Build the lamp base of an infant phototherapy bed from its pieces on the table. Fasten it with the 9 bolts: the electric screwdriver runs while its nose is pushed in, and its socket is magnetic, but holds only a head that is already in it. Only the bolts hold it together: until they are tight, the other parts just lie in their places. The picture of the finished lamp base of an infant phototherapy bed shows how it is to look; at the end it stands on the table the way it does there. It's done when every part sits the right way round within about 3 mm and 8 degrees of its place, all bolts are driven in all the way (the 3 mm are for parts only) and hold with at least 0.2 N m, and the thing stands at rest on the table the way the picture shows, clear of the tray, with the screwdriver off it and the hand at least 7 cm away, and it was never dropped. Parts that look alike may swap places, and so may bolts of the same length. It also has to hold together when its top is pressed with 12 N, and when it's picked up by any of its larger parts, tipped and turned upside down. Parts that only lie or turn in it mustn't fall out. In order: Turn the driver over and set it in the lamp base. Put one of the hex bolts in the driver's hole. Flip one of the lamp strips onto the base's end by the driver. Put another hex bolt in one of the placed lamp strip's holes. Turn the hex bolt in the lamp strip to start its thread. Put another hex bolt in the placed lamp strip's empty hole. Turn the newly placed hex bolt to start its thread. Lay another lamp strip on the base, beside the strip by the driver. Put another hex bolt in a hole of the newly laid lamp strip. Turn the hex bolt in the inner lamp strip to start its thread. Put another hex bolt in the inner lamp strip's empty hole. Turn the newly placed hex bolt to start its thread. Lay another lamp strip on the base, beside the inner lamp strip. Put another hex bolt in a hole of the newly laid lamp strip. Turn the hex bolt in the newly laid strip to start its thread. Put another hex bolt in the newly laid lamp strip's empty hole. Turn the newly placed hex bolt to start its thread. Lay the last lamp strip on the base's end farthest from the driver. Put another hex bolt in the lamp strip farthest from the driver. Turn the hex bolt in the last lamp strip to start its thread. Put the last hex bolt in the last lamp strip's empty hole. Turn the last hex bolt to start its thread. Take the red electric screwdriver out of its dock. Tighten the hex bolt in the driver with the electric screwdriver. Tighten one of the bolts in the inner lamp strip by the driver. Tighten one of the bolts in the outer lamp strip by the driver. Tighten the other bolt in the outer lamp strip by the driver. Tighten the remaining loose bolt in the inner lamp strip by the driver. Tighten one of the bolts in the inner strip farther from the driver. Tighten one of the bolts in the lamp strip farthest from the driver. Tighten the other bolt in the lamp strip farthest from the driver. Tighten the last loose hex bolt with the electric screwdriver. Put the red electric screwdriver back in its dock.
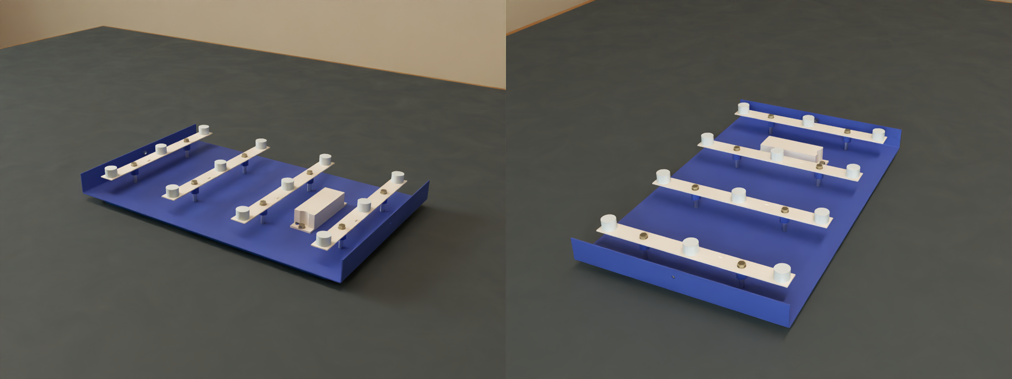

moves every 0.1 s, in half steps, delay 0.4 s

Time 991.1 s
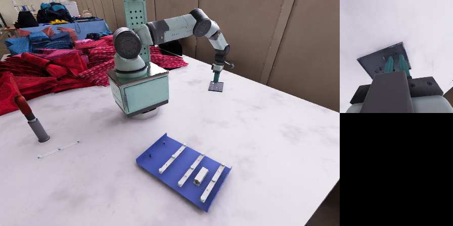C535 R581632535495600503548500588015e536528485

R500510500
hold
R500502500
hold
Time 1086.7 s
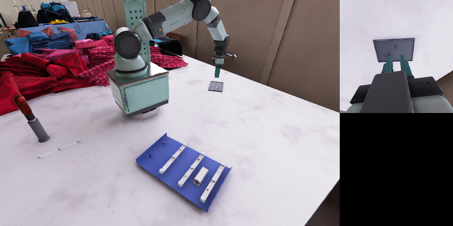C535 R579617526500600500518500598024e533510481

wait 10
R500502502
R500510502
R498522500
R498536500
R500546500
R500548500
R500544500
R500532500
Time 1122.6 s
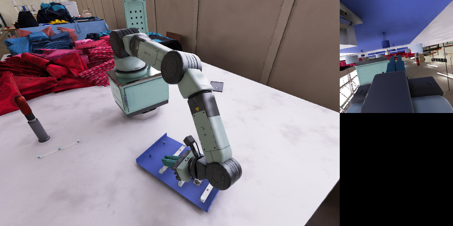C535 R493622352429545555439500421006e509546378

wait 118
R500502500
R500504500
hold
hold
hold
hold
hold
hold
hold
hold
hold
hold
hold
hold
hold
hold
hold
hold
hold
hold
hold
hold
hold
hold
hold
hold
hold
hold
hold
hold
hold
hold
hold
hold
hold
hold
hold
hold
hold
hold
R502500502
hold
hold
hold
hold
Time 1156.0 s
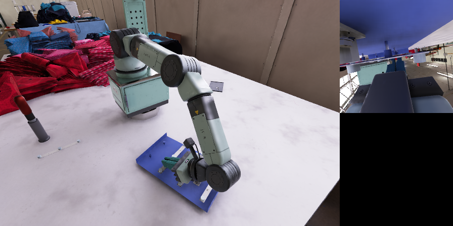C535 R493625352429545555439500421006e508548378

R500492500
R500488500
R500486500
R500488500
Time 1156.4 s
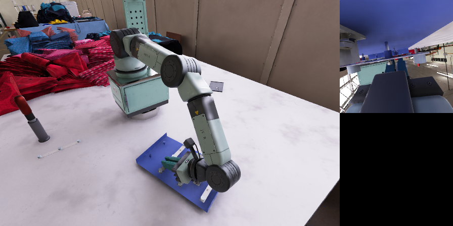C535 R493625352429544555439500421011e508548378

hold
R500498500
hold
hold
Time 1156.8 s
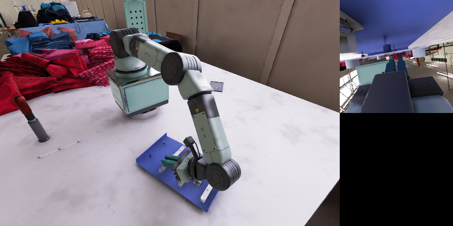C535 R493623352429545555439500421011e509546378

Re477490483
hold
hold
hold
hold
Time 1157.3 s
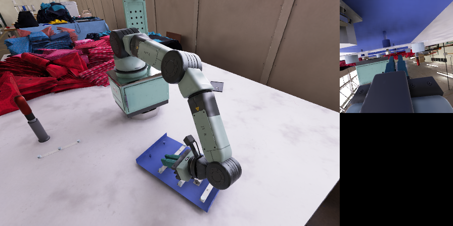C535 R493622352429545555439500421011e509545378

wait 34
R500498500498500498500
R500496500498500496500
R500496500495498486500
R498498500490496475503
R500498498482492463500
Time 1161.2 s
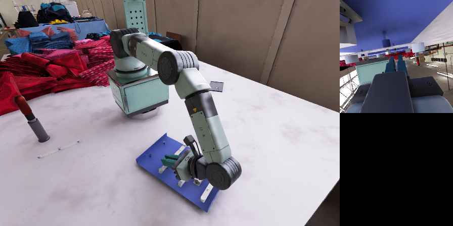C535 R493622352429545555439500421011e506543376

R500502498479490455500
R502502498475488446500
R502502496473486444500
R506502496471484446500
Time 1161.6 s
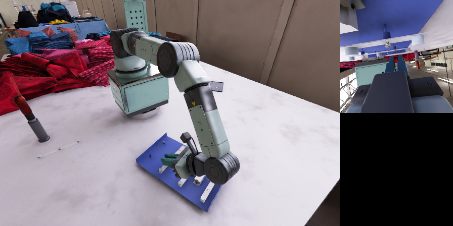C535 R492622352434556551441503420014e505530376

R506502496469484448500
R504500496467484448500
R504500496469484450500
R504504496473484458500
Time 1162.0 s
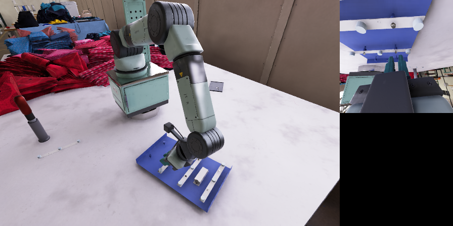C535 R493622352453581536450509414014e500511378

R504506496476488466500
R502508496485492479500
R500508498493496488500
hold
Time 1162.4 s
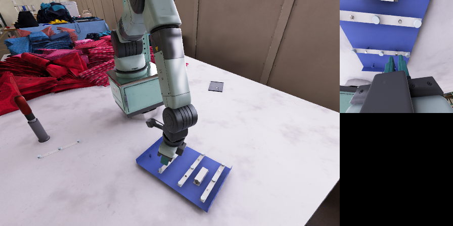C535 R494623351483598513463506407014e488494380

R500502500498500498500
hold
hold
hold
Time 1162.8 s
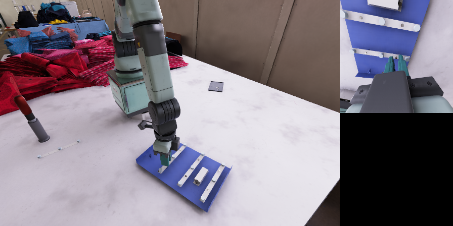C535 R494624351500600501470501405014e479490379

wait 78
R500500500500500500486
R498500500
R498502502
R498504504
R498506502
R498506502
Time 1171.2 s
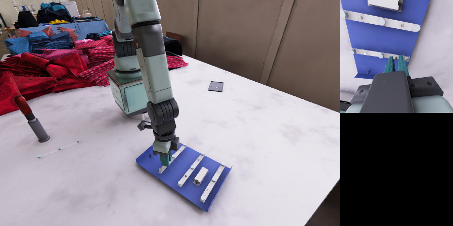C535 R494624351501600500470500405014e479490379

hold
R500504500
R500506500
R500506500
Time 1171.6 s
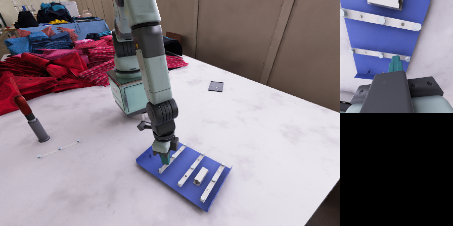C535 R494625351501600500470500405000e479491378

R500504500
hold
hold
hold
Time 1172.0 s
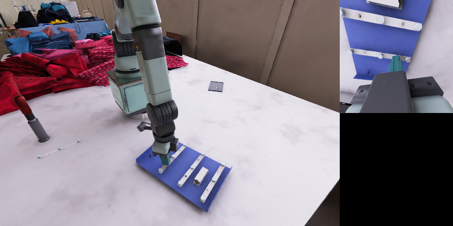C535 R494626351501600500470500405000e479491378

hold
hold
hold
hold
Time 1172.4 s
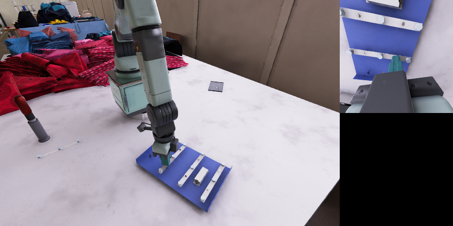C535 R494626351501600500470500405000e479492378

hold
hold
hold
hold
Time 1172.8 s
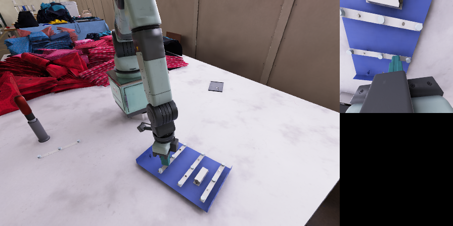C535 R494626351501600500470500405000e479492378

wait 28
R500502500
R500504500
hold
R502504498
hold
hold
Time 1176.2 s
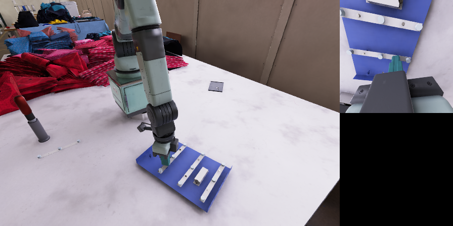C535 R494626351501600500470500405000e479492378

R502504500
R502504500500482500500
R502504500500446500500
R500504500500416500500
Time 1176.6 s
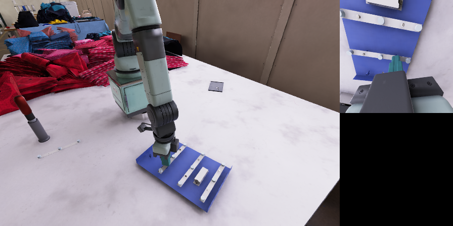C535 R494626351501600500470500405000e479492378

R500504500500404500500
R500502500500402500500
R500504500500400500500
R500504500500400500500
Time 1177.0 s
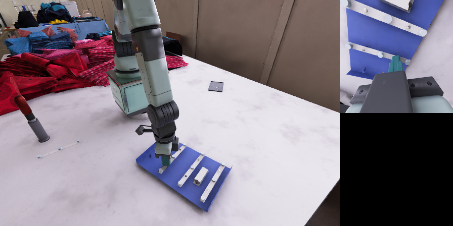C535 R494627351501600500493500400000e478492377

R500504500500400500500
R500504500500400500500
R500504500500402500500
R498504500500400500500
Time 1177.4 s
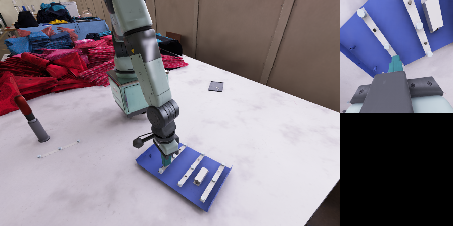C535 R494627351500600500558500419000e472493375

R498504500500406498500
R500504500500438498500
R500504502500478500500
R500504502500528500500
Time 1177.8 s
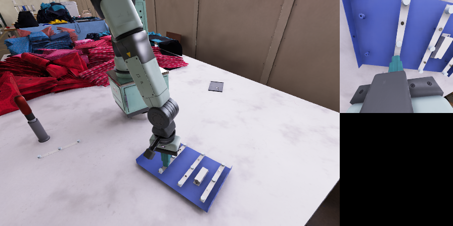C535 R494627351500600500597500476000e466495372

R500502500500572500500
R500504500500596500500
R500504500500600502500
R500504500500598502500
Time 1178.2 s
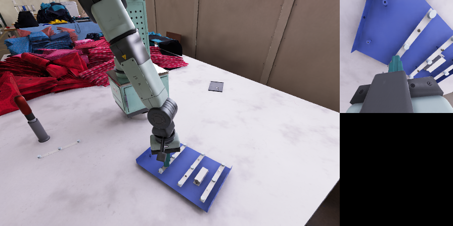C535 R494627351500600500600500510000e460496370

R500504500500598500500
R500502500500600500500
R500504500500602500500
R500504500500600500500
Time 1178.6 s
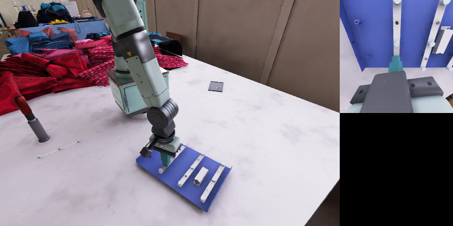C535 R494627351500600500581500441000e468494373

R500504500500598500500
R500502500502598500500
R500502500502598500500
R500502500500598502500
